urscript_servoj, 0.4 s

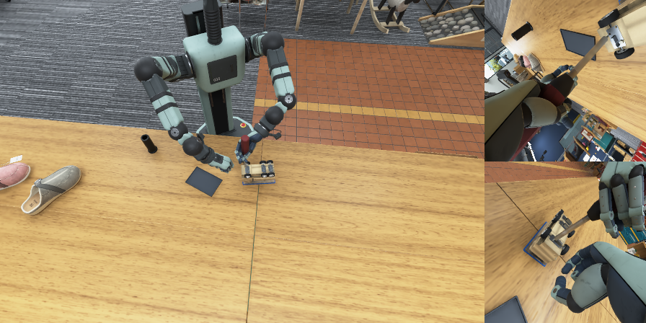R joints 137 21 9 89 -16 -33 -60, 568 -174 127, 0 0 -100, 50 87 0, 0, tips 15 30 90, 15 49 91, 5 37 62, -8 34 55. L joints 131 -12 3 72 -55 -6 -119, 619 -97 220, 80 -49 -34, 59 73 33, 0, tips 15 -54 98, 18 -64 105, 4 -33 102, -10 -49 102. Torso joints 606. Base. Camera 1013 -270 983, -45 18 -87, 40 92 -1
servoj([2.3844, 0.3580, 0.1557, 1.5498, -0.2830, -0.5783, -1.0419]) # right
rq_move(254) # right
set_thumb([0.015, 0.030, 0.090]) # right
set_index([0.015, 0.049, 0.091]) # right
set_middle([0.005, 0.037, 0.062]) # right
set_ring([-0.008, 0.034, 0.055]) # right
servoj([2.2836, -0.2117, 0.0517, 1.2503, -0.9514, -0.1010, -2.0733]) # left
rq_move(255) # left
set_thumb([0.015, -0.054, 0.098]) # left
set_index([0.018, -0.064, 0.105]) # left
set_middle([0.004, -0.033, 0.102]) # left
set_ring([-0.010, -0.049, 0.102]) # left
set_torso([0.606])
set_base([0.000, 0.000, 0.0000])

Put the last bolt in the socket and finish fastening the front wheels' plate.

servoj([2.3853, 0.3581, 0.1554, 1.5511, -0.2829, -0.5776, -1.0421]) # right
rq_move(255) # right
set_thumb([0.015, 0.031, 0.090]) # right
set_ring([-0.008, 0.033, 0.056]) # right
servoj([2.2731, -0.2107, 0.0469, 1.2542, -0.9538, -0.0952, -2.0829]) # left
set_thumb([0.016, -0.075, 0.083]) # left
set_index([0.018, -0.057, 0.105]) # left
set_middle([0.005, -0.026, 0.097]) # left
set_ring([-0.010, -0.050, 0.102]) # left
set_base([0.000, 0.000, -0.0001])
